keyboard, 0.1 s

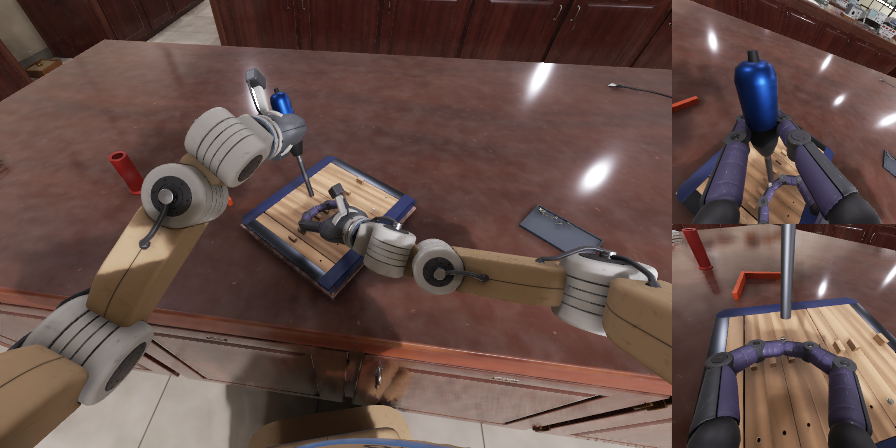R -46 472 434, -54 41 74, 81 0 59, 0, tips 0 -7 129, 0 5 130. L -62 305 487, 26 42 87, 93 -35 -11, 14, tips 0 -9 150, 0 -40 157. Base. Head -8 50. Camera 544, 0 77 64, 100 0 0

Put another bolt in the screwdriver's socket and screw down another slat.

R> d1 L> d1 x14 B -7 -23 -1.2
